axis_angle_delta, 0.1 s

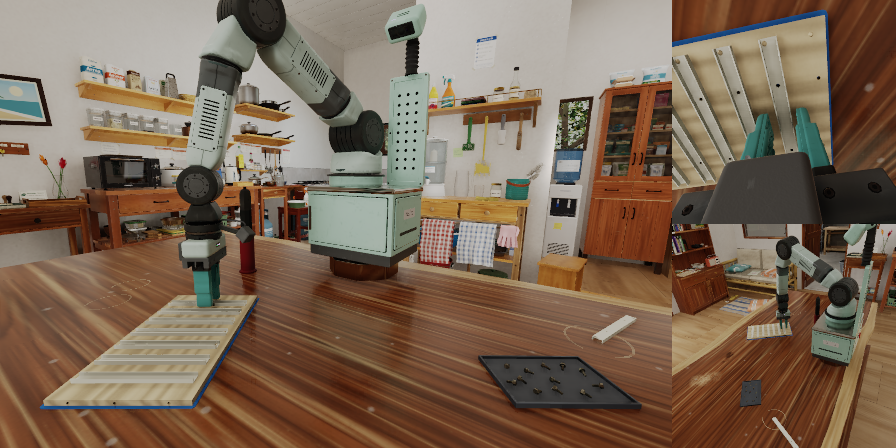R 405 -131 26, 0 0 -100, -82 -57 0, 26. Camera 739 405 270, -82 -55 -16, -56 83 1

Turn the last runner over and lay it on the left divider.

position: -0.4 2.2 1.7; rotation: 0.00 0.00 1.00 1.0; gripper: 3.8
